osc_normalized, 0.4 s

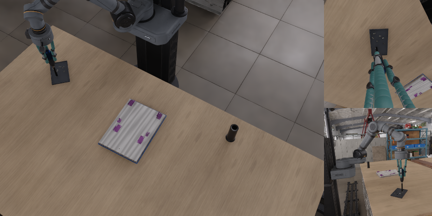R 526 -244 153, 1 -2 -100, -100 6 -1, 30. Base. Camera 1206 813 1475, -46 -27 -84, -52 85 2

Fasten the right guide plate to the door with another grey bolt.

[0.102, 0.099, -0.002, 0.007, 0.001, 0.997, 0.85, 0.000, 0.000, 0.000]
